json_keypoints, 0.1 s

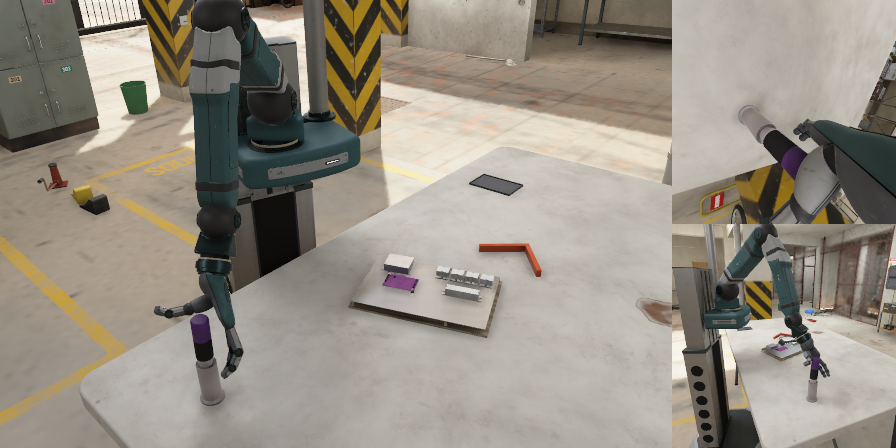R 472 -347 143, 14 -83 -54, 64 49 -59, 96, tips 14 -36 106, 21 130 107, 4 130 108. Base. Camera 1314 -433 815, -80 37 -48, 44 90 -4
{"arm": {"points": [454.6, -247.2, 208.2, 434.7, -375.3, 177.5, 508.8, -317.9, 109.1], "thumb": [14.5, -35.6, 106.0], "index": [20.9, 129.9, 107.1], "middle": [4.0, 130.0, 108.3]}, "base": [0.0, 0.0, 0.000]}

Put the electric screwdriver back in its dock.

{"arm": {"points": [447.3, -223.2, 223.1, 432.0, -352.0, 192.4, 504.0, -292.0, 124.0], "thumb": [15.3, -36.5, 105.1], "index": [20.9, 129.3, 107.3], "middle": [3.9, 130.2, 108.2]}}
